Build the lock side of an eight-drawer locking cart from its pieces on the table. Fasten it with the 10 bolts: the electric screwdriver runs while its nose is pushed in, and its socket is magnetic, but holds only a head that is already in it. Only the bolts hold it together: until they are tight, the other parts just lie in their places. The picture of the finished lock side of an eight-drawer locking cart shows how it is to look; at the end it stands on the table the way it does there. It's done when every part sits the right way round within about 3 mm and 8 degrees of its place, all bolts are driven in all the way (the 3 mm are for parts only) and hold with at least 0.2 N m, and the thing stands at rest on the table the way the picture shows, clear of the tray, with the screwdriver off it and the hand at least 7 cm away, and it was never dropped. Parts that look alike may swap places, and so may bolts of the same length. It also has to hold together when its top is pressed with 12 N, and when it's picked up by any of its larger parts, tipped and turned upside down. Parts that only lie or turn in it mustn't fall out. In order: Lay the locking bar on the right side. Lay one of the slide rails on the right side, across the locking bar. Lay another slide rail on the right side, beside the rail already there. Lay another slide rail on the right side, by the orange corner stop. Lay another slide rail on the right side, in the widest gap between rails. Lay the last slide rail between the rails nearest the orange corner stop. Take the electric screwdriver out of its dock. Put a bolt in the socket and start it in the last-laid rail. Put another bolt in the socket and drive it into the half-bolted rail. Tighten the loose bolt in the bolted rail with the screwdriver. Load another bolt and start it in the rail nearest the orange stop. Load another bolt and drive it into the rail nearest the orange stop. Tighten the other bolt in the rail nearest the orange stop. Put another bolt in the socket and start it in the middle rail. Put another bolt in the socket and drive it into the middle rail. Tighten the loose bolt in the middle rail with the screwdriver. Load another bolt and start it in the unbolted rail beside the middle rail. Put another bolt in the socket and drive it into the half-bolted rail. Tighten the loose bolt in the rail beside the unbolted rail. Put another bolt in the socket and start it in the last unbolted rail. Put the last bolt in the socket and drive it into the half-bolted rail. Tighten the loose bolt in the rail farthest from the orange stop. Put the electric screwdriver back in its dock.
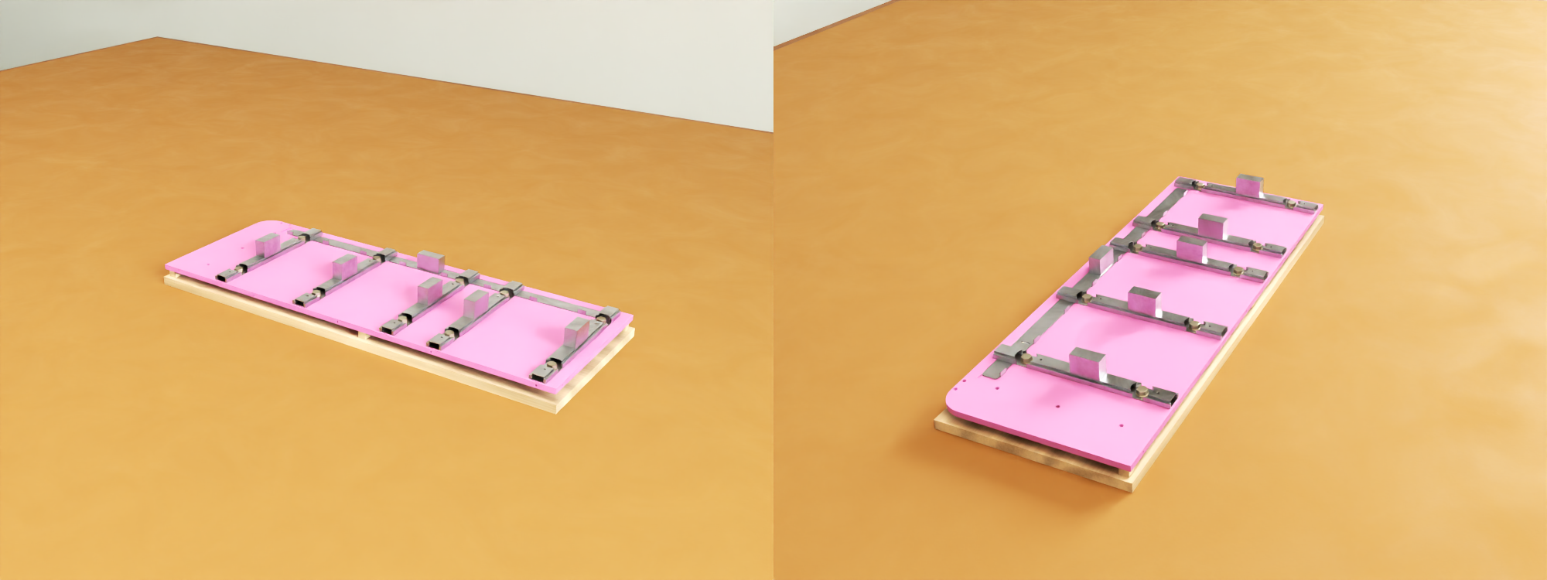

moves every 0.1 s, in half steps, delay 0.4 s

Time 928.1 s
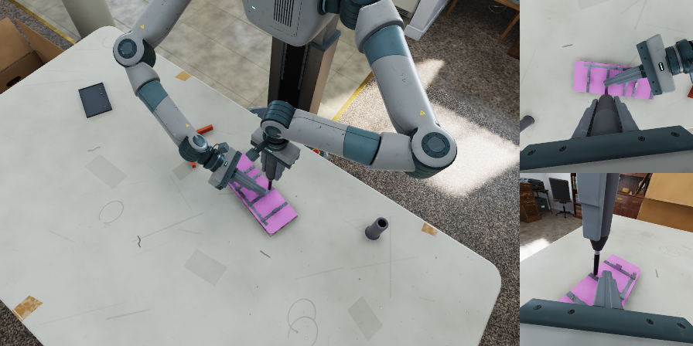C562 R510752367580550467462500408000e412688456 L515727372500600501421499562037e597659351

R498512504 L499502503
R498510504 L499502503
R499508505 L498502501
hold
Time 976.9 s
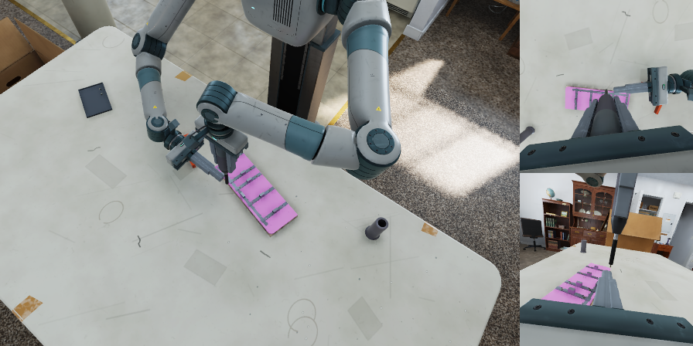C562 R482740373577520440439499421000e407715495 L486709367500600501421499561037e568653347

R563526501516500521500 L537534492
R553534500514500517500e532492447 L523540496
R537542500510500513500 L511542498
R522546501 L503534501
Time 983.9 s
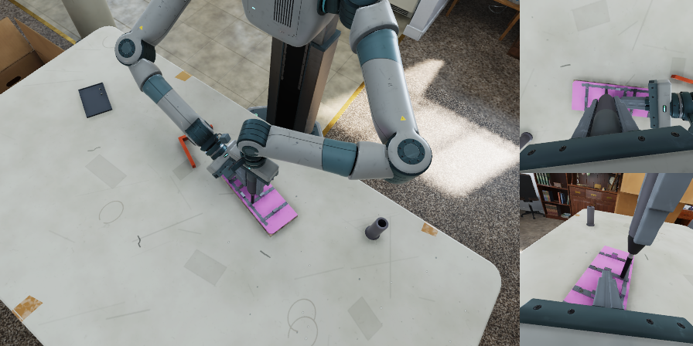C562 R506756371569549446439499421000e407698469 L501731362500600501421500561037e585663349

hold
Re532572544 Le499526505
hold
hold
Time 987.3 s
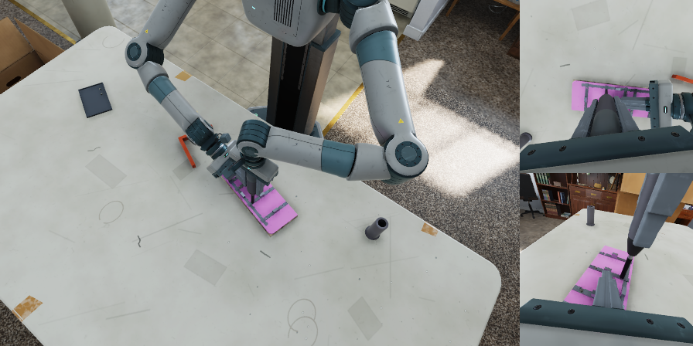C562 R506756371569549446439499421000e411708475 L501731362500600501421500561037e585666350

hold
hold
hold
hold
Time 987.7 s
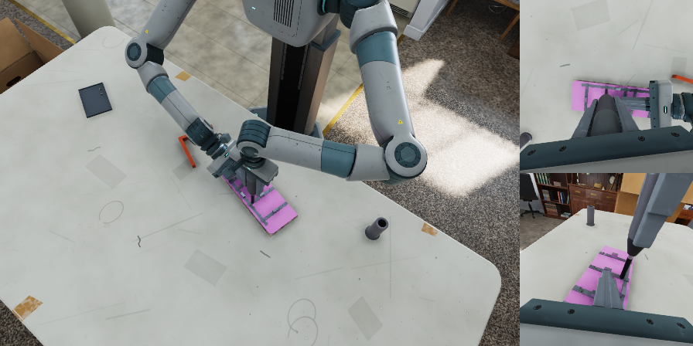C562 R506756371569549446439499421000e411708475 L501731362500600501421500561037e585668350

hold
hold
hold
hold
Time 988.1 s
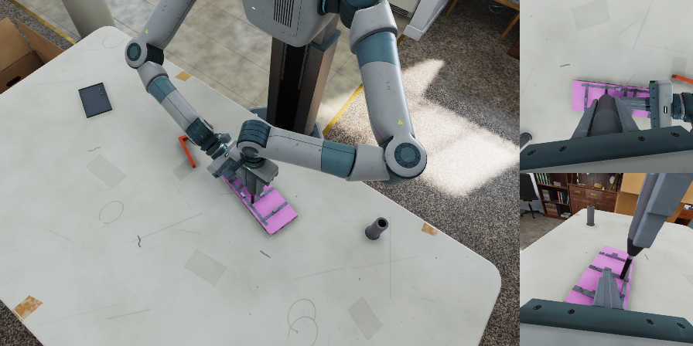C562 R506756371569549446439499421000e411708475 L501731362500600501421500561037e585668350

L499500503
hold
hold
L501498502
hold
L501500502
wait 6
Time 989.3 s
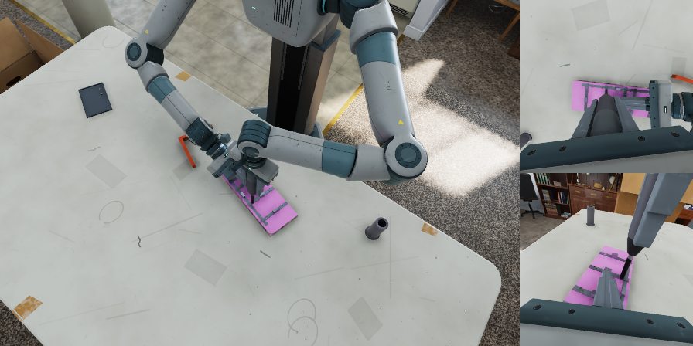C562 R506756371569549446439499421000e411708475 L501731362500600501421499562037e585668350

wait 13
R499510503
L501502502
R498512504
R498514504 L499504503
hold
hold
L500504500
hold
hold
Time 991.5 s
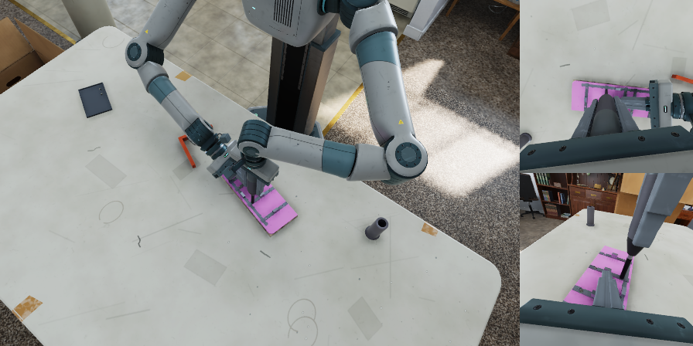C562 R506756371569548446439499421000e411708475 L501731362500600500421500561037e585668350

hold
L499504503
R498516504
hold
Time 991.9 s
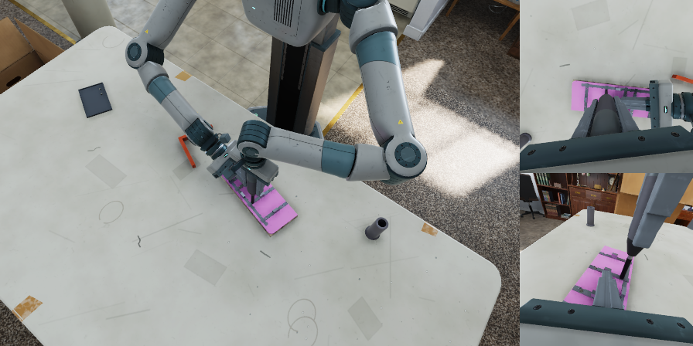C562 R506756371569548446439499421000e411708475 L501732362500600501421499561037e585668350

R498514504
L500504500
hold
hold
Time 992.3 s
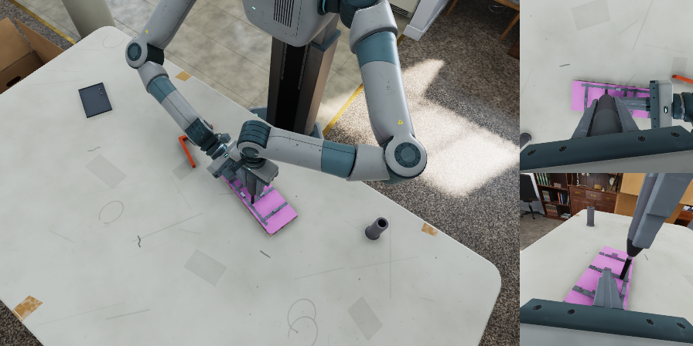C562 R506756371569548446439499421000e411708475 L501732362500600501421500561037e585668350

L501504502
R498516504
L499504503
R498514504
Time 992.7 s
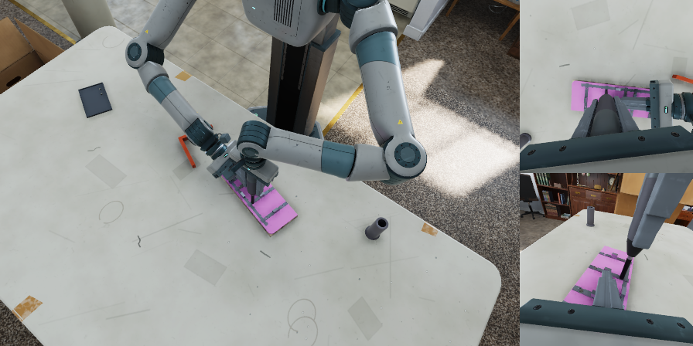C562 R506756371569548446439499421000e411708475 L501732362500600501421499561037e585668350

hold
L500504500
hold
hold
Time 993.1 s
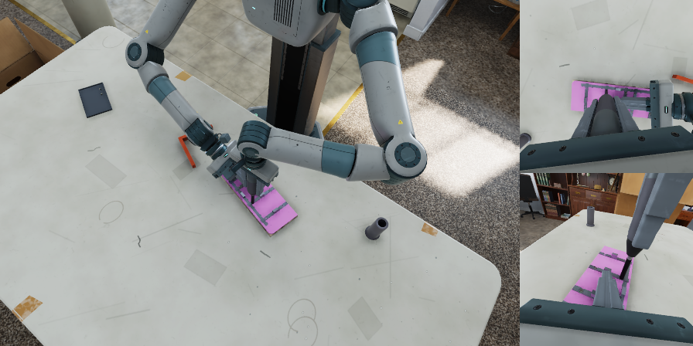C562 R506756371569548446439498421000e411708475 L501732362500600501421500561037e585669350

L499504503
R498516504
hold
R498514504
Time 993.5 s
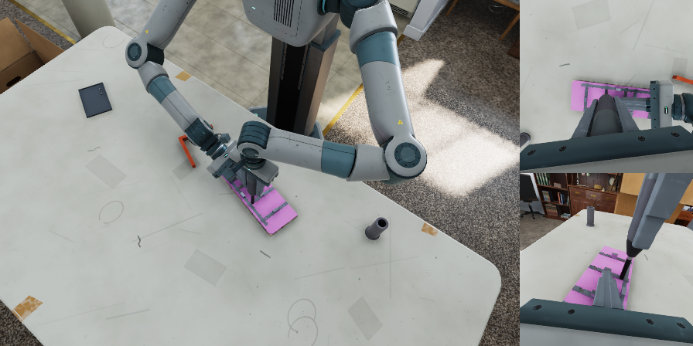C562 R506756371569548446439499421000e411708475 L501732362500600501421499561037e585669350

hold
hold
L500504500
hold
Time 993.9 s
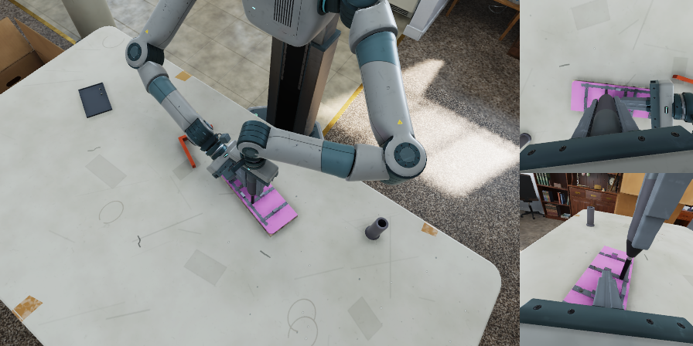C562 R506756371569548446439498421000e411708475 L501732362500600501421500561037e585669350

hold
hold
hold
hold
hold
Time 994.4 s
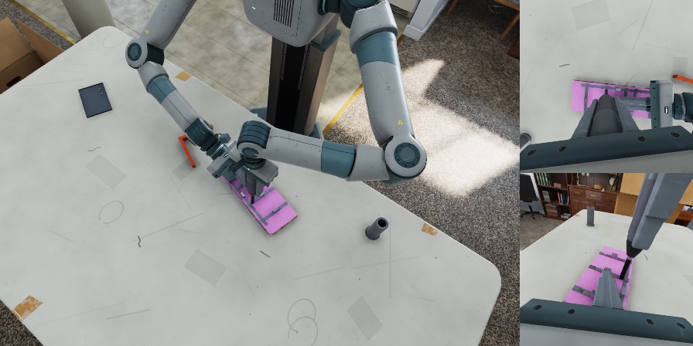C562 R506756371569548446439499421000e411708475 L501732362500600501421499561037e585669350

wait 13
L500500500
L500496500
L500492500
L500490500
L500488500
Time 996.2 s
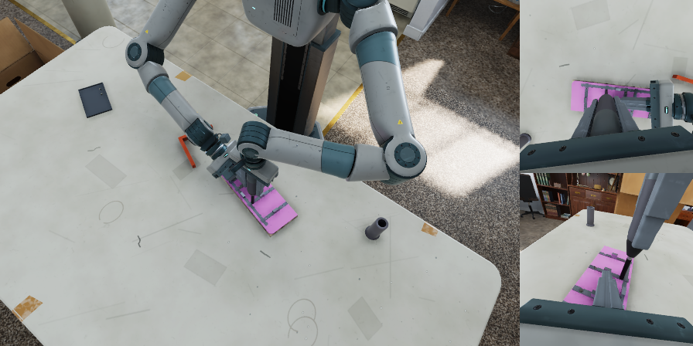C562 R506756371569548446439499421000e411708475 L501732362500600501421499561037e585669350

L498488501
L499486503
hold
hold
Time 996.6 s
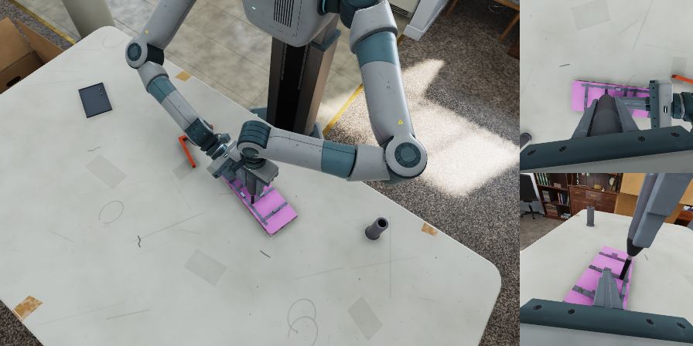C562 R506756370569548446439499421000e411708475 L501731362500600501421499561037e585668350

hold
hold
hold
hold
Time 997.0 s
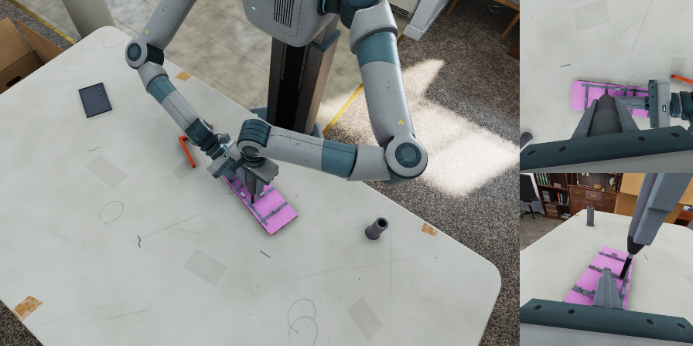C562 R506756370569548446439499421000e411708475 L501730362500600501421499562037e585668350

hold
L500494500
L501486502
L504478502
L510472510
L522474518
L536478530
L549486541
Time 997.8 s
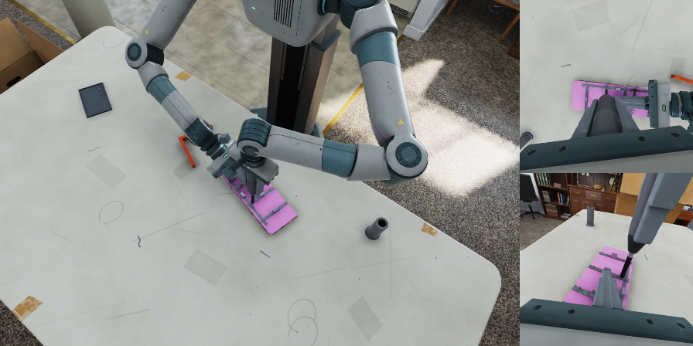C562 R506756370569548446439499421000e411708475 L501729362500600501421499562037e585667350

L556492546
L558498545
L547502538
L535504528
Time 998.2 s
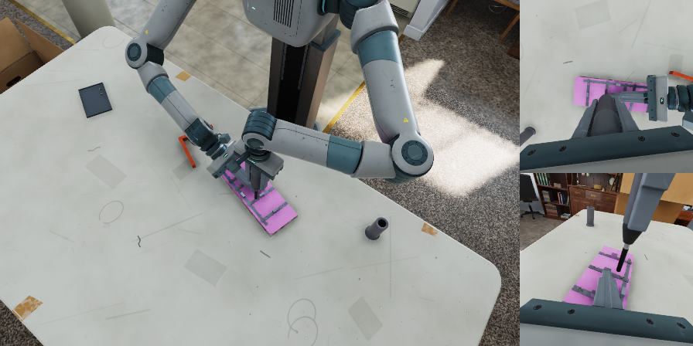C562 R506756370569548446439499421000e411708475 L507726366500600500421500561037e589666350

L519506517
L508504509
L500504504
L499502503
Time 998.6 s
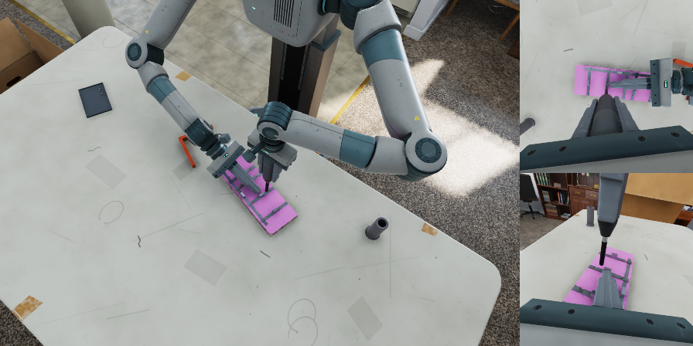C562 R506756370569548446439499421000e411708475 L515727372500600500421499561037e596666352

L499502503
hold
hold
hold
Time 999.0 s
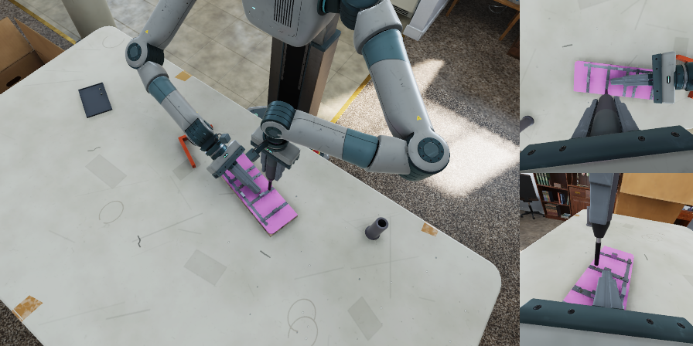C562 R506756370569548446439499421000e411708475 L515728372500600501421499561037e597666352

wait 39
L499498503
L499502503
L499506503
L501508502
L501508502
L501508502
